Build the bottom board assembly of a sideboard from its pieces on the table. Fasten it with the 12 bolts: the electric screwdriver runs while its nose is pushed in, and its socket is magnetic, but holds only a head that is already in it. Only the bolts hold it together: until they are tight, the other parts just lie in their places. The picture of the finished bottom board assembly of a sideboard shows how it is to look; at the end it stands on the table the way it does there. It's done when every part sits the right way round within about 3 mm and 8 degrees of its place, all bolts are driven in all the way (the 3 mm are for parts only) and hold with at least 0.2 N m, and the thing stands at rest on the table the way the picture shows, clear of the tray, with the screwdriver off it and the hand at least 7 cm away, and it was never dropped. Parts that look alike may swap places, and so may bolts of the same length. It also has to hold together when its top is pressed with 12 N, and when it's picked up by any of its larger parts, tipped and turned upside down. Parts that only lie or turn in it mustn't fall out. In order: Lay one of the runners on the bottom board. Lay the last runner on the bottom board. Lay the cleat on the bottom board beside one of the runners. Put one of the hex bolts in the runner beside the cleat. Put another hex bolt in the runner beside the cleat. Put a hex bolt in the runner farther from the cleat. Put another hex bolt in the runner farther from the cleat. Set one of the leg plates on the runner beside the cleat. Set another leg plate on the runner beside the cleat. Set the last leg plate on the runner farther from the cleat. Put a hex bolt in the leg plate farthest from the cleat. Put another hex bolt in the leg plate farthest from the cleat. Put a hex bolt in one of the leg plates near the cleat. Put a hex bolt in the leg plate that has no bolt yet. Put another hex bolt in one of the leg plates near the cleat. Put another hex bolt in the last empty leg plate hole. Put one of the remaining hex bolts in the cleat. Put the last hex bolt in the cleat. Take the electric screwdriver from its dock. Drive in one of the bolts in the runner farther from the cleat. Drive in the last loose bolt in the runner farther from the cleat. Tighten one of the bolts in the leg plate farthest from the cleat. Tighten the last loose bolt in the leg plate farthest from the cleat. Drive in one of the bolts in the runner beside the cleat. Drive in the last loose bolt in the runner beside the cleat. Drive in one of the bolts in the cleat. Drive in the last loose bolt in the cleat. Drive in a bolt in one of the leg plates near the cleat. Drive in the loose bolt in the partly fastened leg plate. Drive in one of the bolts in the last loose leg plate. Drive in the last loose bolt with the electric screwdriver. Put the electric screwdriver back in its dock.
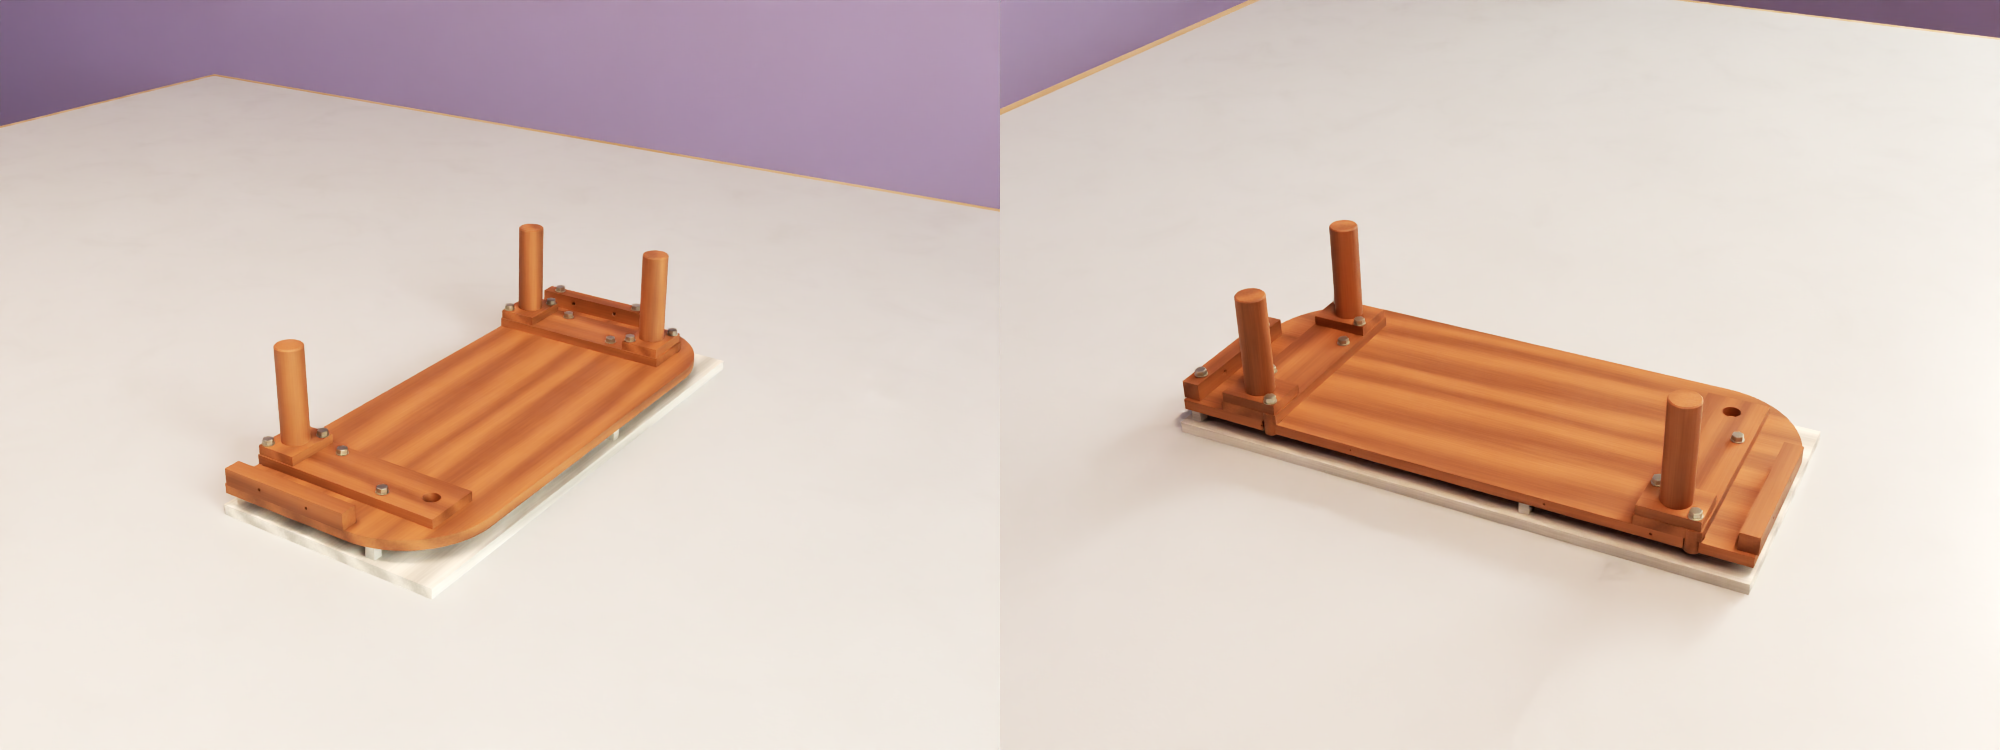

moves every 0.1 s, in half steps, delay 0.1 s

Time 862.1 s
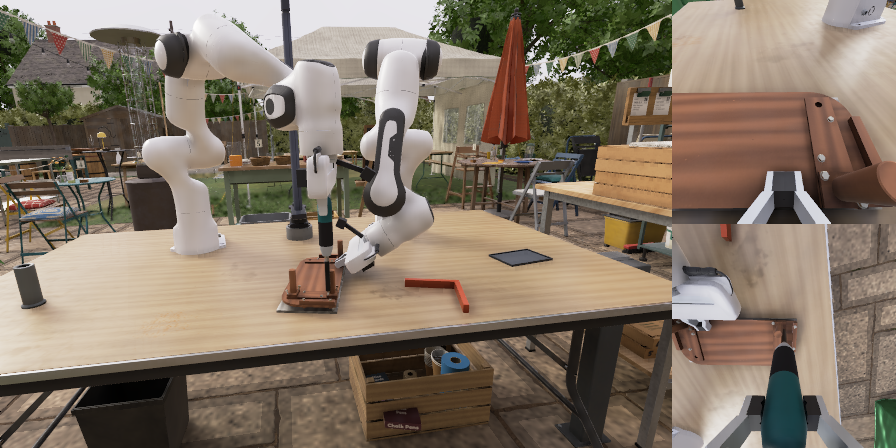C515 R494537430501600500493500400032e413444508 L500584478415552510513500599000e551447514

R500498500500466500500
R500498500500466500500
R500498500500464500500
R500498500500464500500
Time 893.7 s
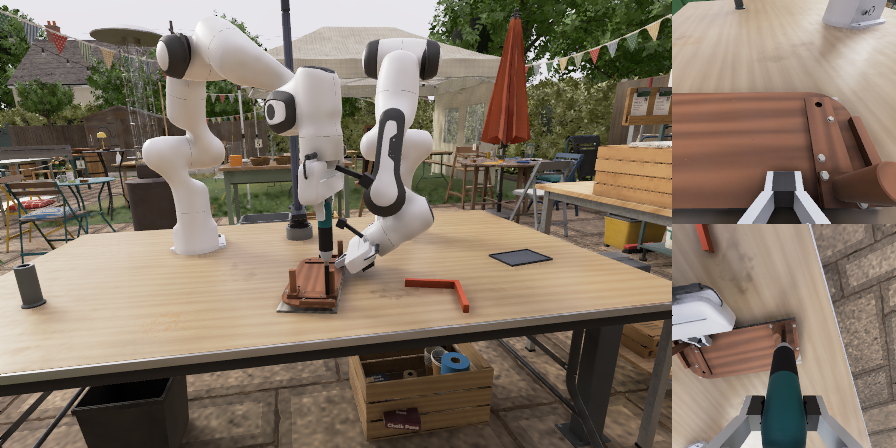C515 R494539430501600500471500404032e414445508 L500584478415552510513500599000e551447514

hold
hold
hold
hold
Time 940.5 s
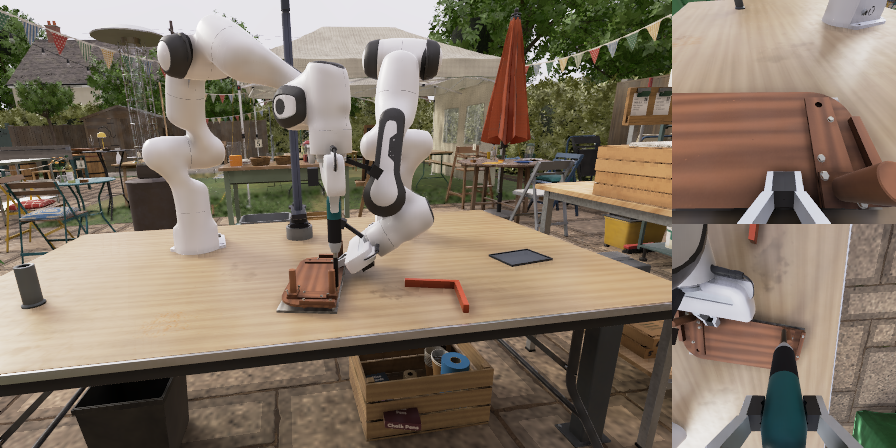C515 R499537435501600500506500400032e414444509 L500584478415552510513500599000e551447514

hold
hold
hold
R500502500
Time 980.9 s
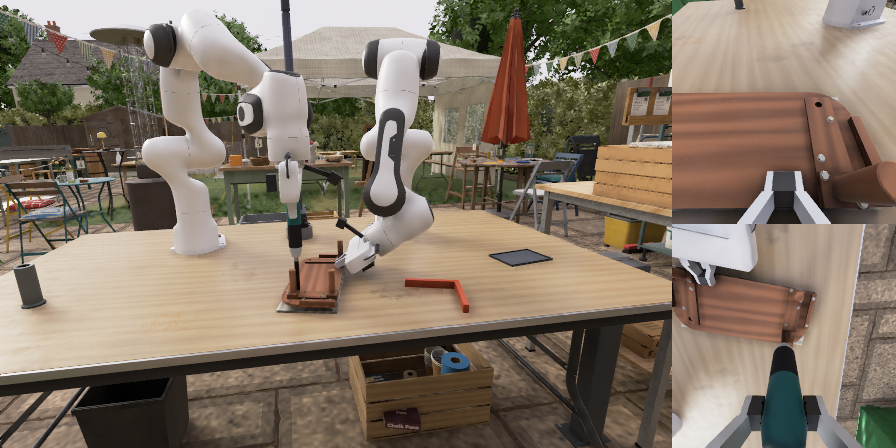C515 R477539438501600500505500400031e403436516 L500584478415552510513500599000e551447514

R498494501
R501484502
R502464503
R503438505
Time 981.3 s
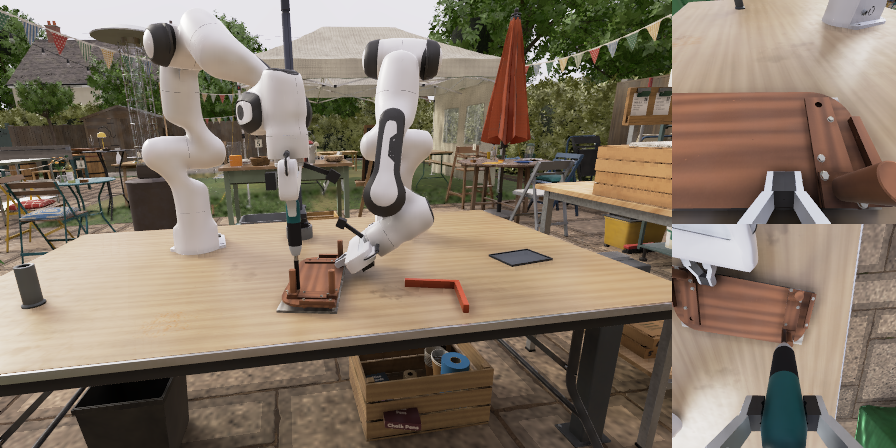C515 R477538438501600500505500400031e403436517 L500584478415552510513500599000e551447514

R501428502
R498430497
R486450483
R472474467
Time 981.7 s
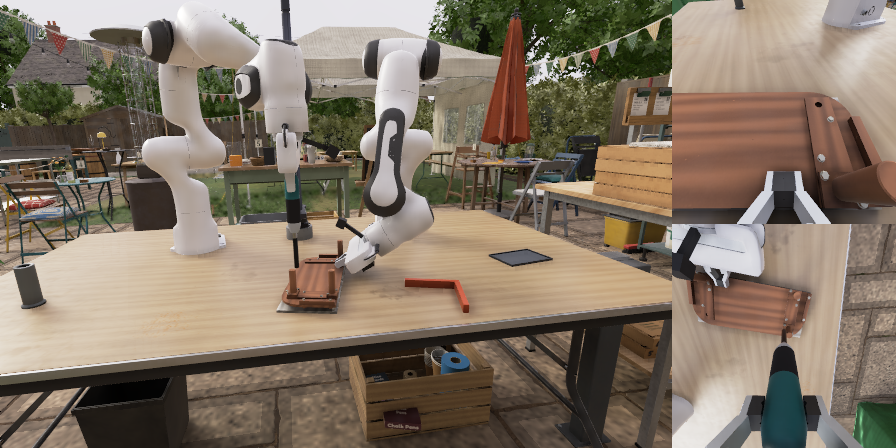C515 R477524438501600500505500400031e400433521 L500584478415552510513500599000e551447514

R469496465
R478502473
R489500485
hold
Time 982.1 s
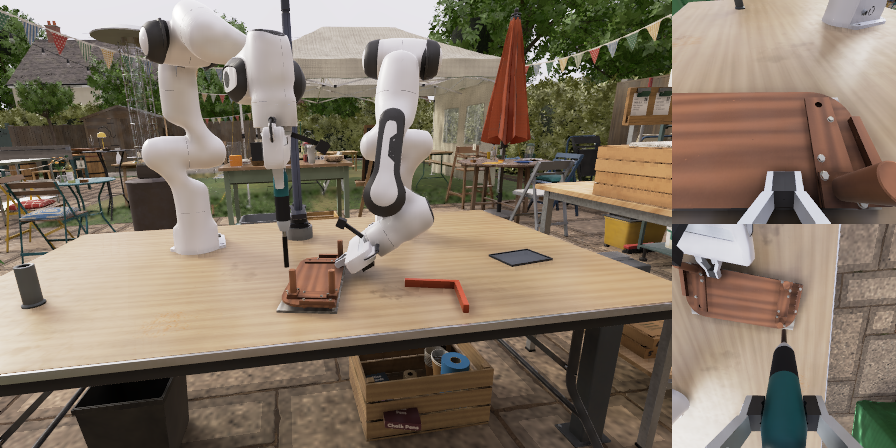C515 R472523432501600500505500400031e399433520 L500584478415552510513500599000e551447514

hold
hold
hold
hold
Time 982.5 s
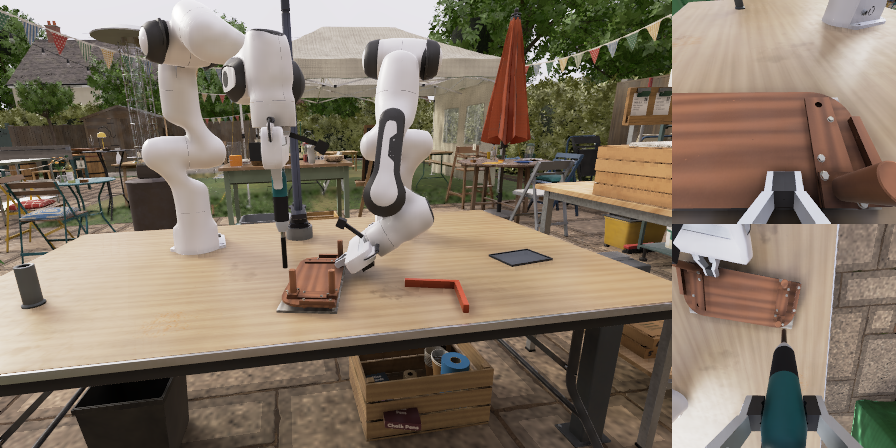C515 R471523432501600500505500400031e399433520 L500584478415552510513500599000e551447514

hold
hold
hold
hold
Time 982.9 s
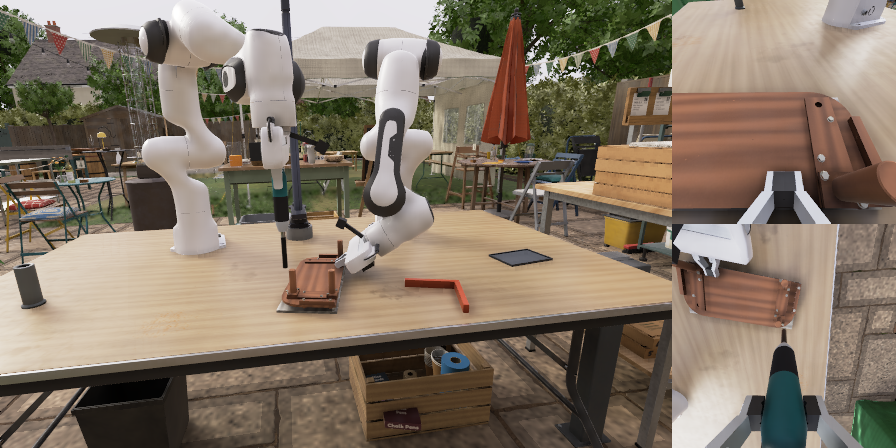C515 R471523432501600500505500400031e399433520 L500584478415552510513500599000e551447514

R500500500
hold
hold
R500498500
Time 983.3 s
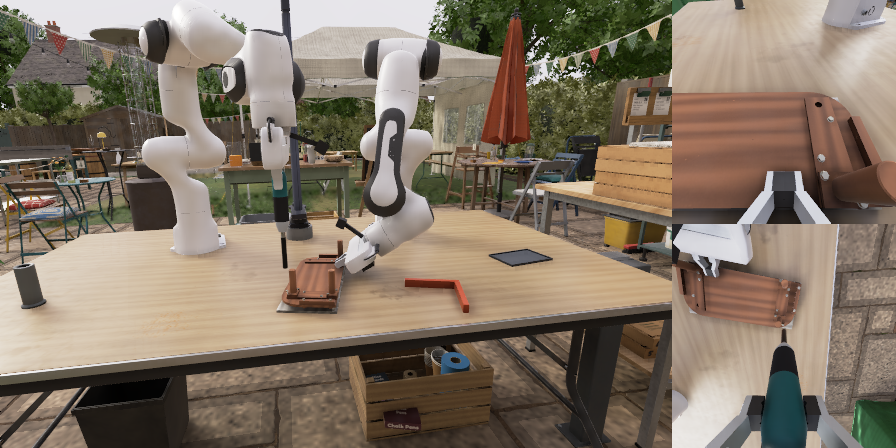C515 R471523432501600500505500400031e399433520 L500584478415552510513500599000e551447514

hold
hold
hold
hold
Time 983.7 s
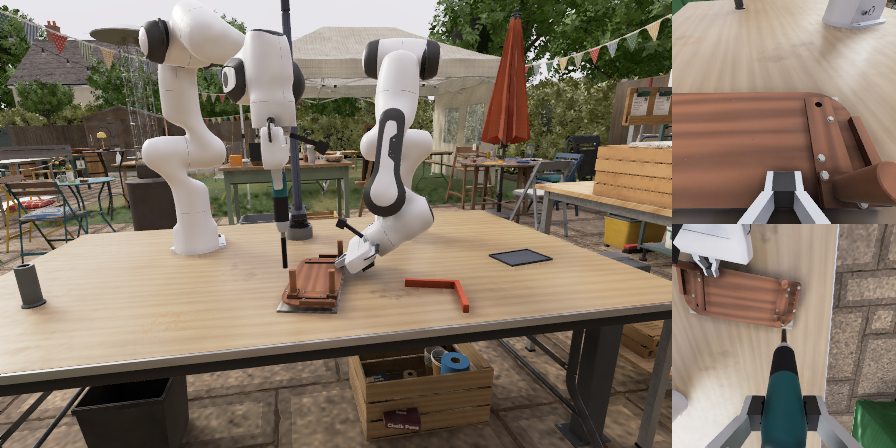C515 R471523432501600500505500400031e399433520 L500584478415552510513500599000e551447514

hold
hold
hold
hold
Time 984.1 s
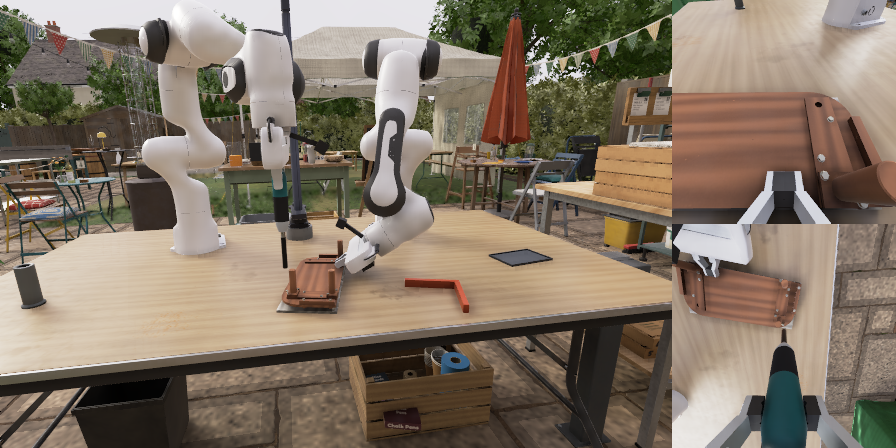C515 R471523432501600500505500400031e399433520 L500584478415552510513500599000e551447514

hold
hold
hold
hold
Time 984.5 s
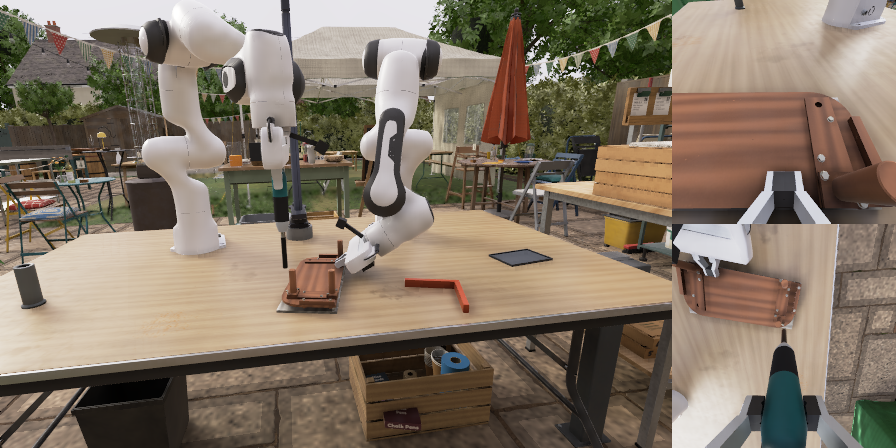C515 R471523432501600500505500400031e399433520 L500584478415552510513500599000e551447514

hold
hold
hold
hold
